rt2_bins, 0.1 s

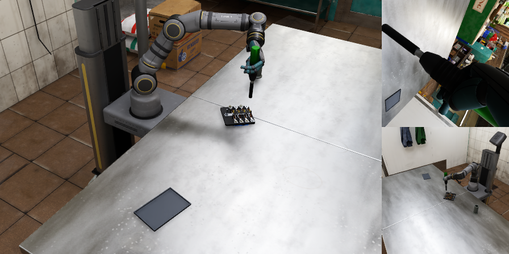R 503 14 240, -28 -88 -37, 96 -24 -16, 0, tips 12 51 97, 18 42 98, 4 27 98. Base. Camera 994 -1151 949, -41 68 -61, 85 53 1

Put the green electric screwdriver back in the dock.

0 126 142 128 128 127 142 255 128 128 128 128 128 128 128 128 128 128 128 128
